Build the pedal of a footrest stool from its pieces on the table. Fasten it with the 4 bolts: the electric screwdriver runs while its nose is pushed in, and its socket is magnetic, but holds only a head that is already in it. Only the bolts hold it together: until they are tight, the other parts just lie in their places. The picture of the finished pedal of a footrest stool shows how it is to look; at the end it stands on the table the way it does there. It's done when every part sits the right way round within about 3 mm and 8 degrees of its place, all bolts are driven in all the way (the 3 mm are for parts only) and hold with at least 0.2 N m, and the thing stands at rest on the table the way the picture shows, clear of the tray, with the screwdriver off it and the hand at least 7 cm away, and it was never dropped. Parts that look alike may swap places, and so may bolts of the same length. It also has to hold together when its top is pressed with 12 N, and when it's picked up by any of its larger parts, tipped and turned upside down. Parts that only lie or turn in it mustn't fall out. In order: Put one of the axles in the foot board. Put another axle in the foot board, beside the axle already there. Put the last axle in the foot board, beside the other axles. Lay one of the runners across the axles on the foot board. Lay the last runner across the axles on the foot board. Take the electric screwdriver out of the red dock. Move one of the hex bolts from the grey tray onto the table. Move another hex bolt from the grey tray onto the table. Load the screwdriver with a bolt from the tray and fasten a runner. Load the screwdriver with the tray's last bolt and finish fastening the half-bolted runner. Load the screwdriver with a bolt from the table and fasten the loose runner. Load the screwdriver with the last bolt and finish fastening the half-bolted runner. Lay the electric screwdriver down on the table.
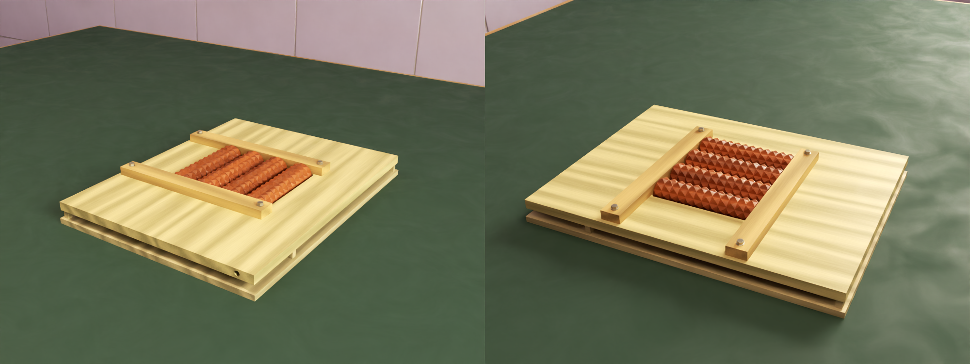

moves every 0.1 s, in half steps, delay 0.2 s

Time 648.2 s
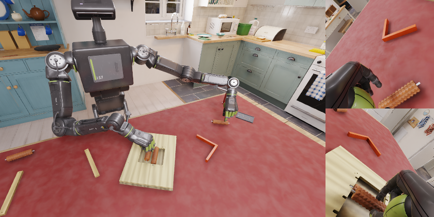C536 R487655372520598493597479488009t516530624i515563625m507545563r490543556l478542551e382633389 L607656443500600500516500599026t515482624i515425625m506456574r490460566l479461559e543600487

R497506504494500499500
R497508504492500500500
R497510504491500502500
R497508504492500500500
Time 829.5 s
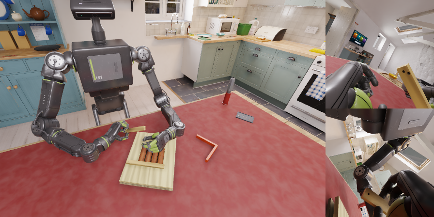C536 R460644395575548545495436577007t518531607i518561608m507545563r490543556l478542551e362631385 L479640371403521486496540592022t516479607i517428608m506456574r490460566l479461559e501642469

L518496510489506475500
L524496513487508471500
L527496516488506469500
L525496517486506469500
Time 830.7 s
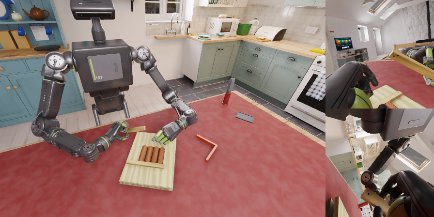C536 R460644395575548545495436577007t518531607i518561608m507545563r490543556l478542551e362631385 L495642378431570485537552577022t516479607i517428608m506456574r490460566l479461559e516633472

L524498515486506467500
L524498515486506467500
L523498517488508469500
L523498517488508469500
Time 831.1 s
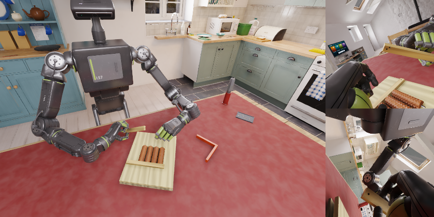C536 R460644395575548545495436577007t518531607i518561608m507545563r490543556l478542551e362631385 L500642380446582481551550570022t516479607i517428608m506456574r490460566l479461559e520631475

L524500515486506469500
L522500514486506469500
L518500514487506471500
L516500513491506476500
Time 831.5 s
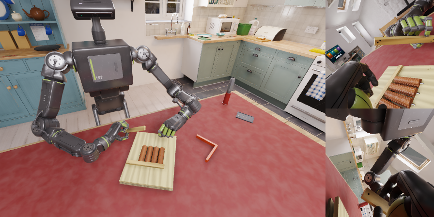C536 R460644395575548545495436577007t518531607i518561608m507545563r490543556l478542551e362631385 L507643384469591473568541561022t516479607i517428608m506456574r490460566l479461559e524628479

L512500511493504482500
R498498502498500502500 L507498505494502489500
R500502502493496507500 L502498502
R504506503487494512500 L500498502500500498500
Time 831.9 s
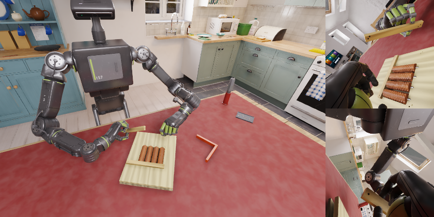C536 R460644395575548545495436577007t518531607i518561608m507545563r490543556l478542551e362631385 L512643386484593468576533556022t516479607i517428608m506456574r490460566l479461559e526626483

R505510503484492519500
R507512505479490522500
R509512506477490524500
R509512504477490524500
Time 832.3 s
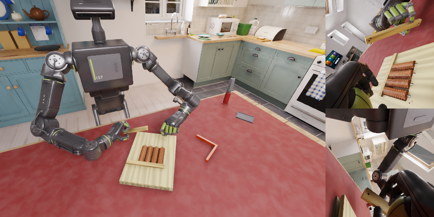C536 R461646396569558543498442582007t518531607i518561608m507545563r490543556l478542551e364628382 L513644386487593466578530555022t516479607i517428608m506456574r490460566l479461559e526626483

R507512504477488524500
R507514505476488526500e536468472
R507516505476490526500
R509516504477490524500
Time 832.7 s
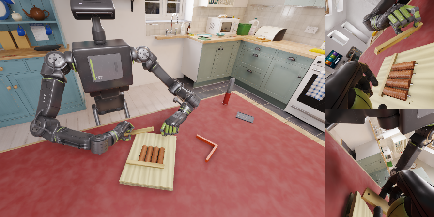C536 R463650396553577536500457590007t518531607i518561608m507545563r490543556l478542551e370623377 L513643386487593466578530555022t516479607i517428608m506456574r490460566l479461559e526626483

R510514502479490524500
R514508503478494526500
R519500498476498526500i502489494
R526494493479504524500
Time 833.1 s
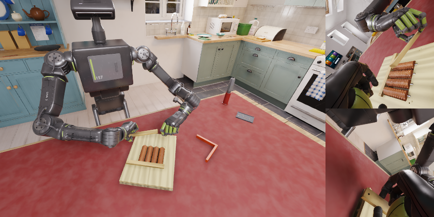C536 R465655396534591525499473596007t518531607i518561608m507545563r490543556l478542551e379617373 L513644386487593466578530555022t516479607i517428608m506456574r490460566l479461559e526626483

R531488490479508524500
R531486488481510523500t499509495
R527496489484510517500
R520510492489508512500
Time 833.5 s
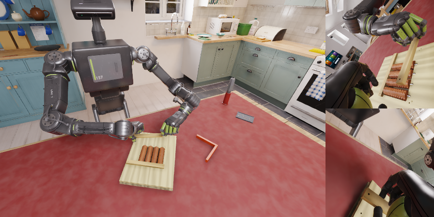C536 R470655394515598509504490599007t518531607i518561608m507545563r490543556l478542551e391610371 L513644386487593466578530555022t516479607i517428608m506456574r490460566l479461559e526626483

R509522496495504507500
R502526498497502504500
R500524500
R498516500
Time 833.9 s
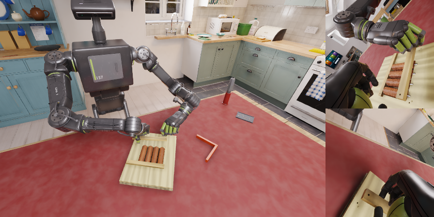C536 R474657392505600500511499599007t517531606i518562608m507545563r490543556l478542551e399607372 L513644386487593466578530555022t516479607i517428608m506456574r490460566l479461559e526626483

R498506502498500498500
Rt501509496
hold
hold
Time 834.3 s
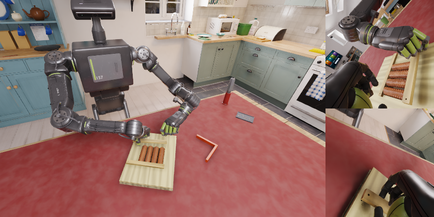C536 R475661392504600500511500599007t517531606i518562608m507545563r490543556l478542551e400608373 L513643386487593466578531555022t516479607i517428608m506456574r490460566l479461559e526626483

hold
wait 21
Rt501509496
hold
hold
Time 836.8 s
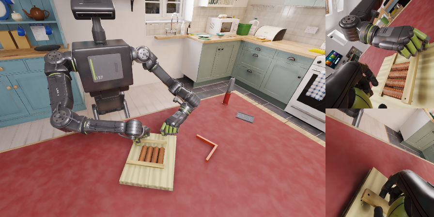C536 R475661392505600499511500599007t517531607i518561608m507545563r490543556l478542551e400609373 L513644386487593466578531555022t516479607i517428608m506456574r490460566l479461559e526626483

hold
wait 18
R498498500
R498504500502498500500t501509496
R498508500
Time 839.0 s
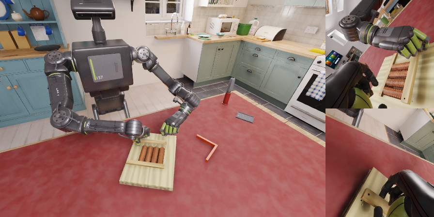C536 R475661392505600499511500599007t517531607i518561608m507545563r490543556l478542551e400609373 L513644386487593466578531555022t516479607i517428608m506456574r490460566l479461559e526626483

R498510498502500500500
R498510498502502500500
R498506498502506500500
R498504500502510500500e495498497
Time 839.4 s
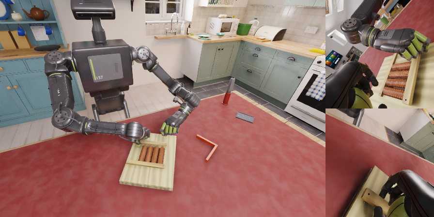C536 R475663391504600501510499599007t518531607i518561608m507545563r490543556l478542551e400609374 L513644386487593466578531555022t516479607i517428608m506456574r490460566l479461559e526626483

R498502500500510498500
R498500498498508498500
hold
R498498500500502498500
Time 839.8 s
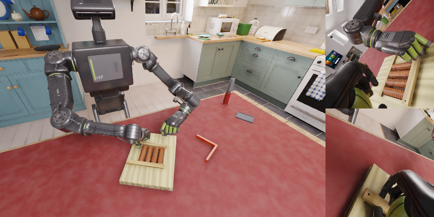C536 R475664391505600502517498599007t517531607i518561608m507545563r490543556l478542551e399609373 L513643386487593466578531555022t516479607i517428608m506456574r490460566l479461559e526626483

R498498502
hold
hold
hold
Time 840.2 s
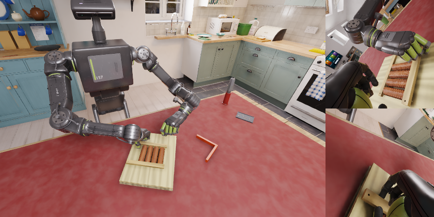C536 R475665391505600502518498598007t517531607i519561608m507545563r490543556l478542551e398610373 L513644386487593466578531555022t516479607i517428608m506456574r490460566l479461559e526626483

hold
Rt502509496
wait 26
Rt503509496
hold
hold
hold
hold
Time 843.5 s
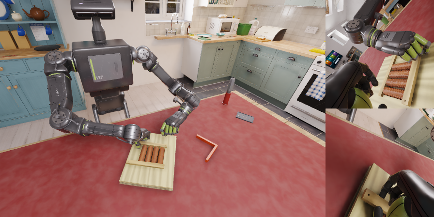C536 R475665391505600502518498598007t518531607i519561608m507545563r490543556l478542551e398610373 L513644386487593466578531555022t516479607i517428608m506456574r490460566l479461559e526626483

R498498500500502500500
hold
hold
hold
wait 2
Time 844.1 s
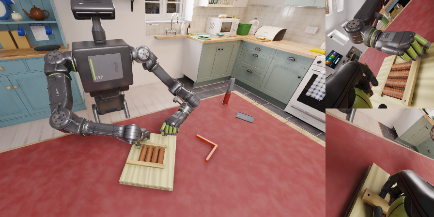C536 R475665391505600502519498598007t518531607i519561608m507545563r490543556l478542551e398610373 L513644386487593466578531555022t516479607i517428608m506456574r490460566l479461559e526626483

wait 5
R496500501500500502500
R498502500
hold
R500500500500502502500
R500500502
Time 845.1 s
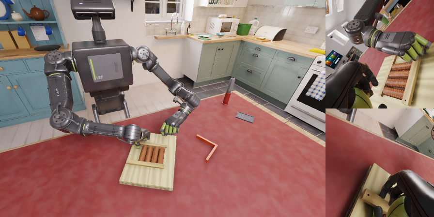C536 R475665391504600501518498598007t518531607i519561608m507545563r490543556l478542551e399610373 L513643386487593466578531555022t516479607i517428608m506456574r490460566l479461559e526626483

R497500504500502500500
R495500503
R493500503
R492500500500500500500
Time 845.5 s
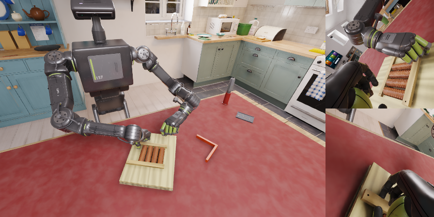C536 R475665391503600501519498598007t518531607i519561608m507545563r490543556l478542551e399610374 L513643386487593466578531555022t516479607i517428608m506456574r490460566l479461559e526626483

R492500498500498500500
R494500499500496500500
R496500497500496500500
R500500498500496500500
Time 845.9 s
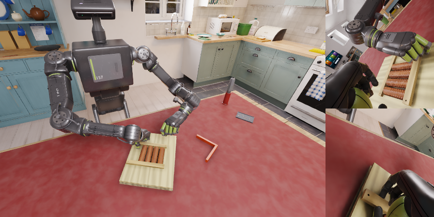C536 R474665391503600501519498598007t518531606i519561608m507545563r490543556l478542551e398610373 L513644386487593466578531555022t516479607i517428608m506456574r490460566l479461559e526626483

R502500498
R502500500
hold
R500498502t501509496
